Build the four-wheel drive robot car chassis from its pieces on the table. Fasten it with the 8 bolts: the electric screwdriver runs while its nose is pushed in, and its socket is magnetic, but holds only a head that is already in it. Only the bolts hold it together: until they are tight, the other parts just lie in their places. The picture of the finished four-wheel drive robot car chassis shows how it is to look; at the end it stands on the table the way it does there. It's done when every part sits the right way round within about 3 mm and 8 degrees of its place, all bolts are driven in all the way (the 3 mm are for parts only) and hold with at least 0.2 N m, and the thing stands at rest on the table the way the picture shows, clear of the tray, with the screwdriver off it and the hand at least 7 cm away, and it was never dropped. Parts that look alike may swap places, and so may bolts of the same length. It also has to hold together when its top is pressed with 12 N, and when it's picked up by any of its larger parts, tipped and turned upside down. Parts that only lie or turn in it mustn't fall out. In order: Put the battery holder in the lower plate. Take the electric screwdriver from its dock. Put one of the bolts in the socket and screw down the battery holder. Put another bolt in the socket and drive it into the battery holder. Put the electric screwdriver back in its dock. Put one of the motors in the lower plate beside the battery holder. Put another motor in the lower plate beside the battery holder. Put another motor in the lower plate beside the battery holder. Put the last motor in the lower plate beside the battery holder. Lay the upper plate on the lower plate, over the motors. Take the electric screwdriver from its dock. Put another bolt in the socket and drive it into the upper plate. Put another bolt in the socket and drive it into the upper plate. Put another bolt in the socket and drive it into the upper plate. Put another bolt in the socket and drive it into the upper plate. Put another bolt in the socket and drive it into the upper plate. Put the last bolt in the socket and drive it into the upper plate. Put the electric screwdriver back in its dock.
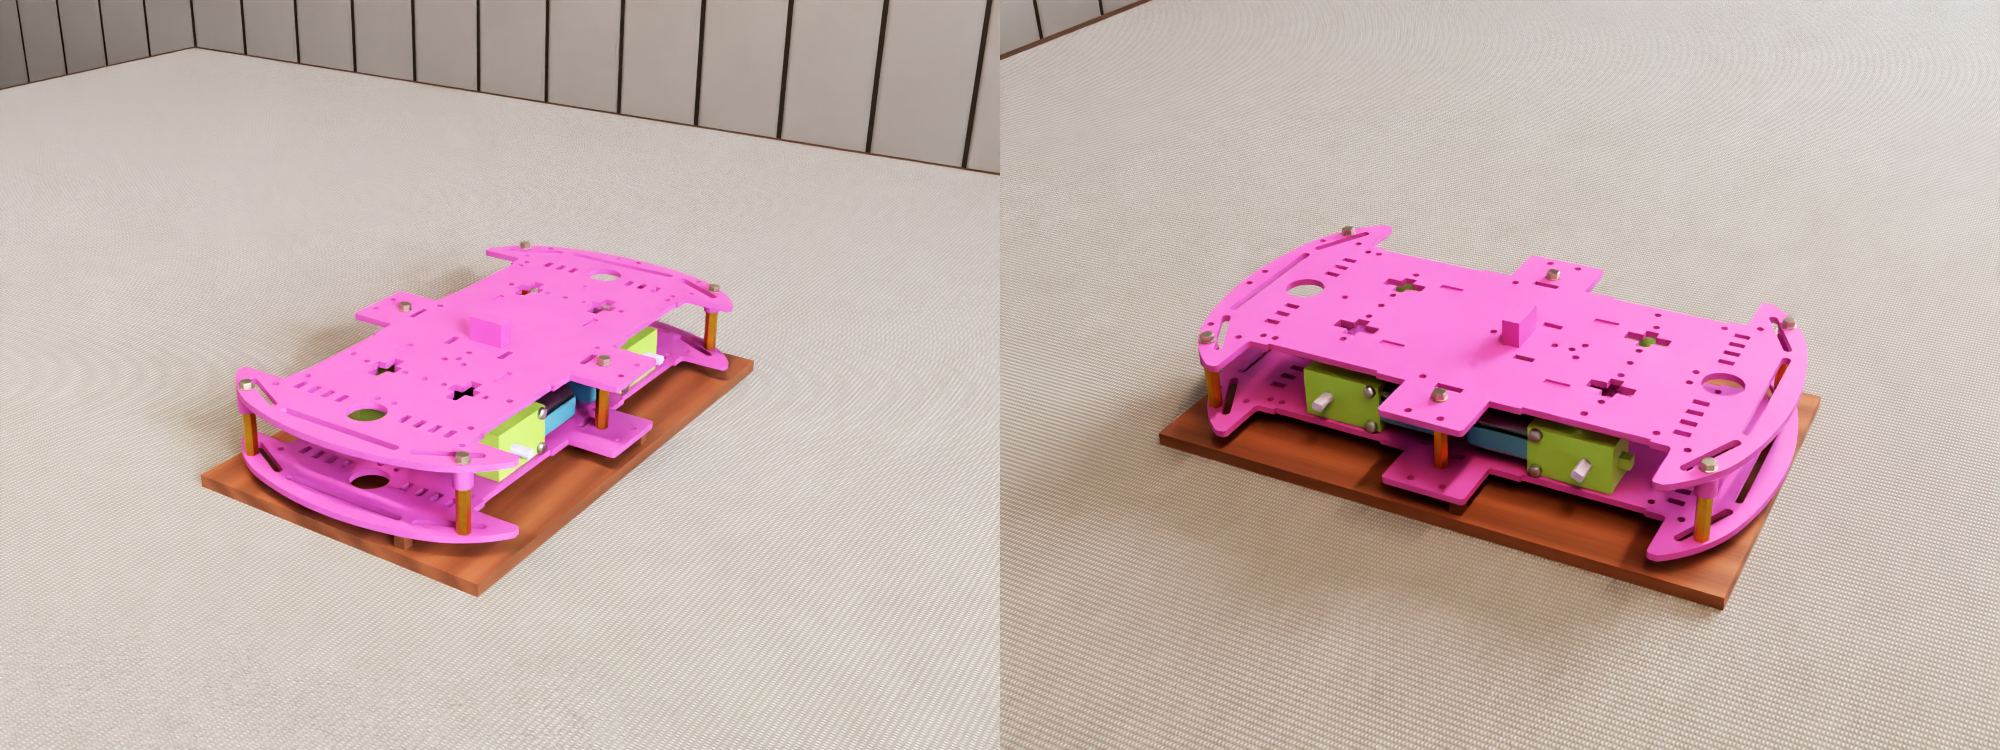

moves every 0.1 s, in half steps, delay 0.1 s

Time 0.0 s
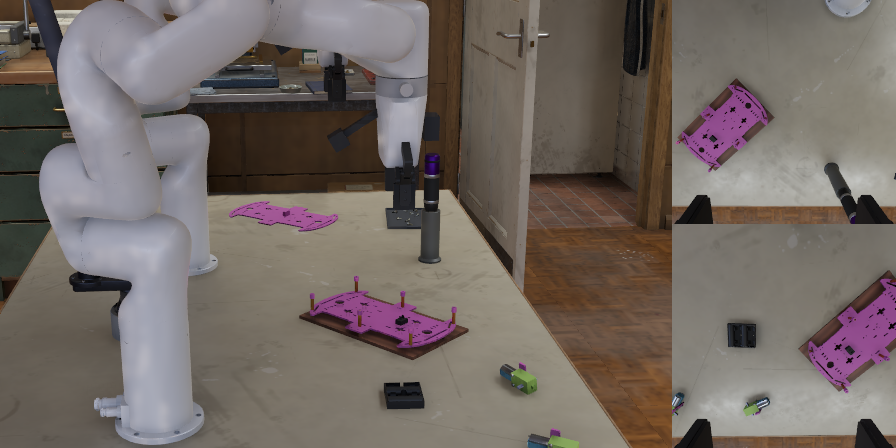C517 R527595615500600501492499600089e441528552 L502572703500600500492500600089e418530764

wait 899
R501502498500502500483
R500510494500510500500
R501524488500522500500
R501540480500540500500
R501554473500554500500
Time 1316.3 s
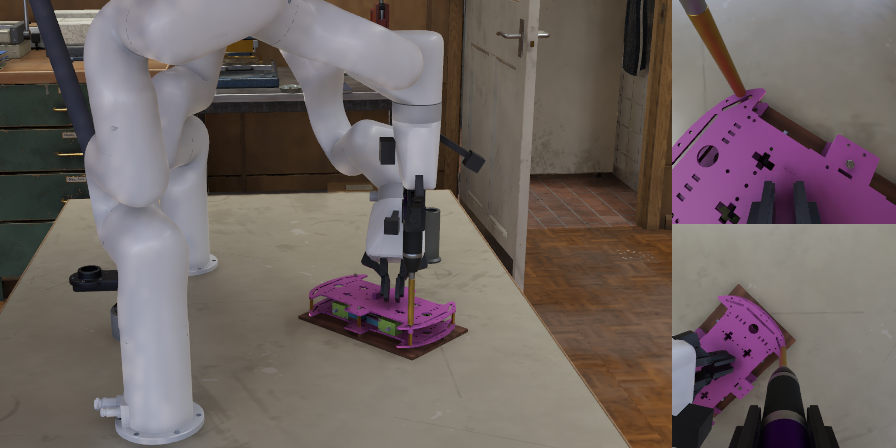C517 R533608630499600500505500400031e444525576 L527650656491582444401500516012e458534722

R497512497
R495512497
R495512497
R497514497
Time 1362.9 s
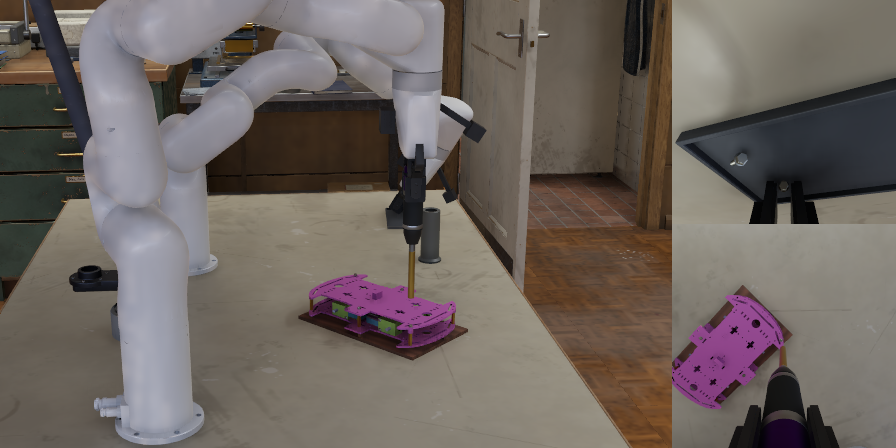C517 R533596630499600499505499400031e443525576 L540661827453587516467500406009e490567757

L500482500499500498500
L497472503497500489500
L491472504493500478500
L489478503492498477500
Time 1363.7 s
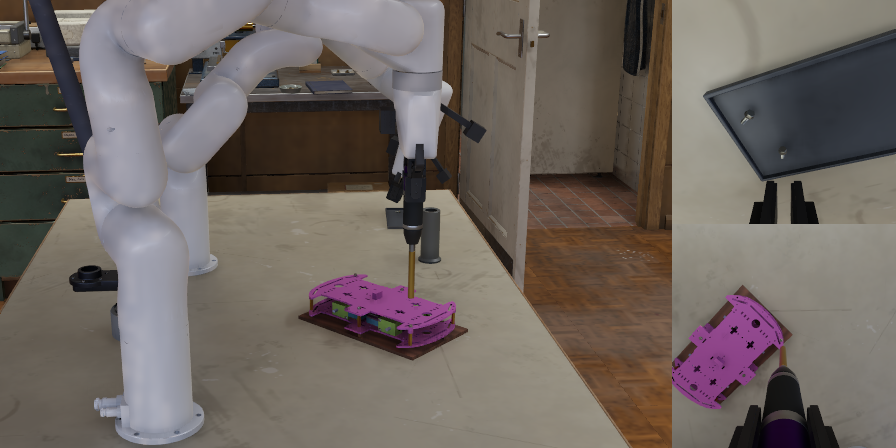C517 R533596630499600499505499400031e443525576 L537654828468594511467500405009e482555757

hold
hold
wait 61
L500508500
L500516500500502500500
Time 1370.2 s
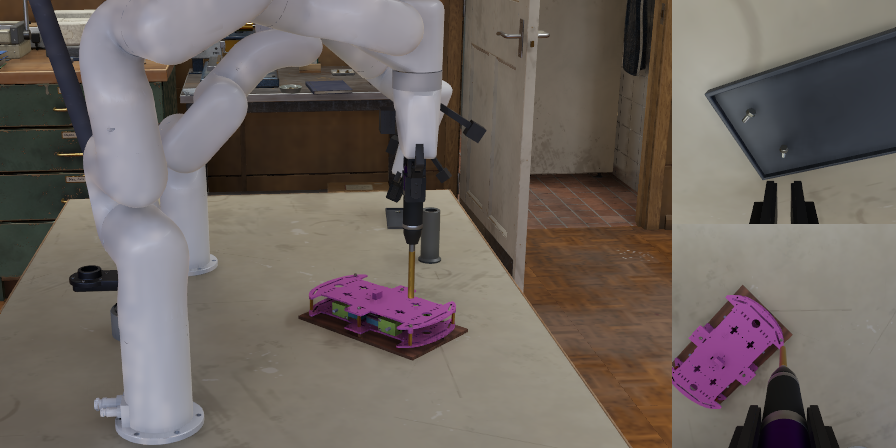C517 R533596630499600499505499400031e443525576 L538654828468594511467500406009e482555757

L498526499500504500500
L498526499500504500500
L498522499
L500516500
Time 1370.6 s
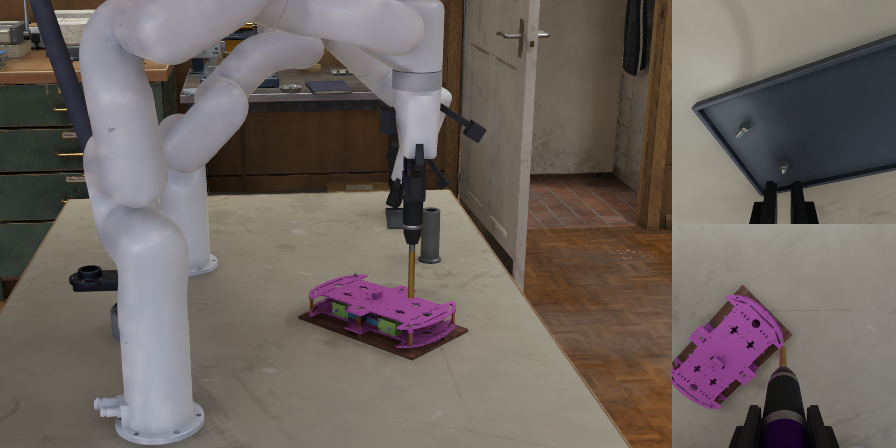C517 R533596630499600499505499400031e443525576 L537660828468594512465500406009e484557758

L500510500
L500508500
hold
L500504500500500500495
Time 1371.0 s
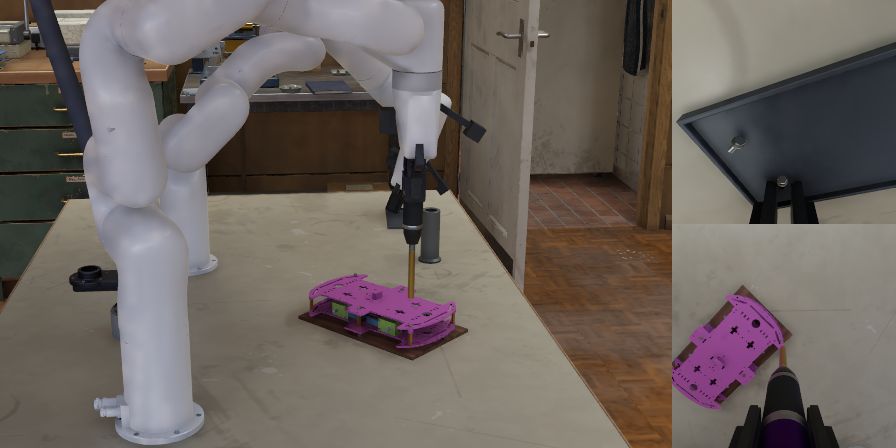C517 R533596630499600499505499400031e443525576 L537661828468594512465500406009e484557758

L500504500500500500495
L500504500500500500495
L498504499500500500494
hold
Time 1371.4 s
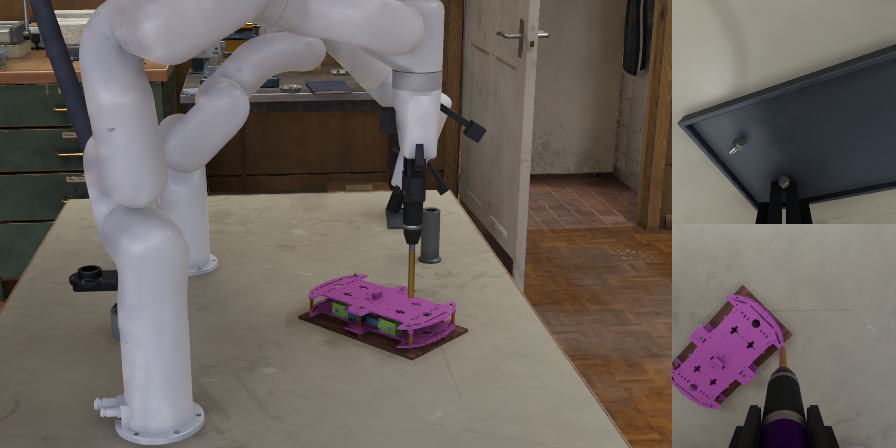C517 R533596630499600499505499400031e443525576 L538661828468594512465500406002e484557758

hold
hold
hold
hold
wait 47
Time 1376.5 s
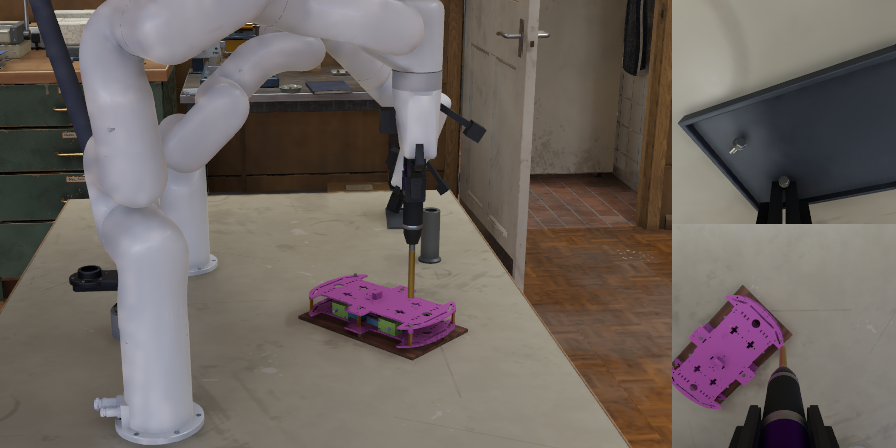C517 R533596630499600499505499400031e443525576 L538661828468594512465500406002e484557758

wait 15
L498502499
R499498510500502500500 L498492499
R500496525500504500500 L497480497e496492491
R500496548500508500500 L488462484494504498500
R502494565500514500500 L474452466487510501500
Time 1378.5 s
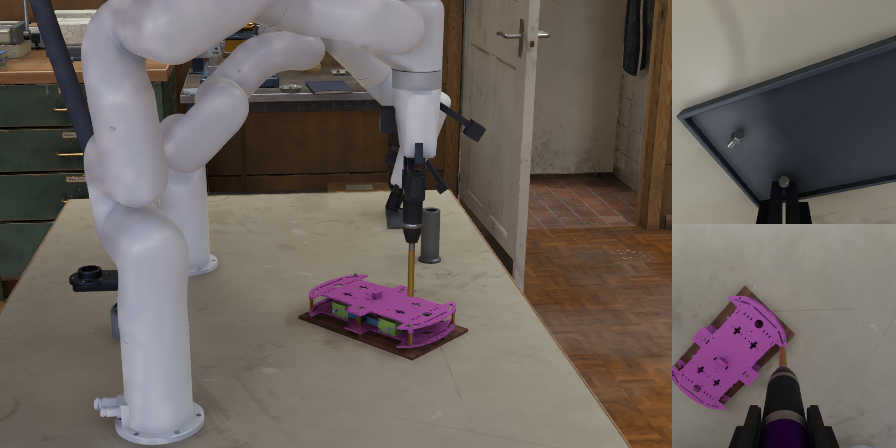C517 R533596634499600499503499400031e445525577 L537659827468594511465499407002e482554756

R502494579500516500500 L455460451481514501500
R505492584501518498500 L443480433477516502500
R505494590502518501500 L434488429473518501500
R508494587502518501500 L439484426473518499500
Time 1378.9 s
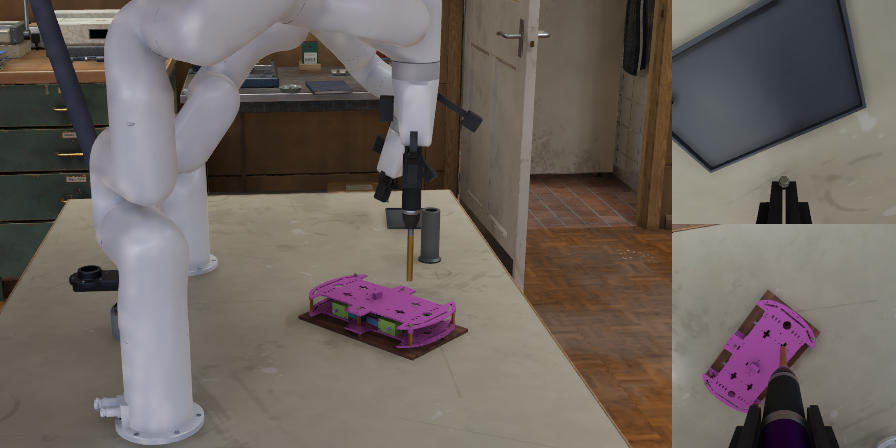C517 R534595654499600500488500401031e454528584 L525651813469595499452484414002e471543753

R508496589500520500500 L437482425472518497500
R502496587501518498500e550524538 L439484424470520496500
R502496587501518498500 L437482424470522496500
R505496582500520500500 L440480422470522494500
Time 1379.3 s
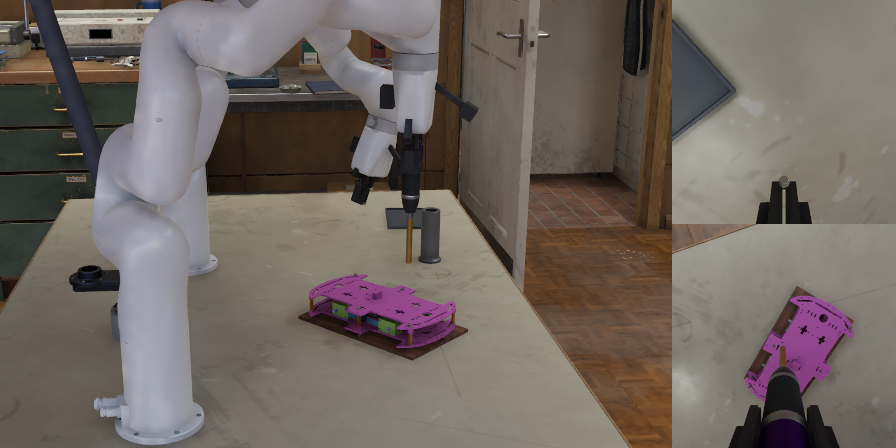C517 R535594671499600500476499403031e466533593 L512648799470594486441470425002e457533750

R503498575502516501500 L451482419469522494500
R502498563501512498500 L463486414465522491500
R505494543501508498500 L482486404464524488500
R500496525500504500500 L500488405466524489500
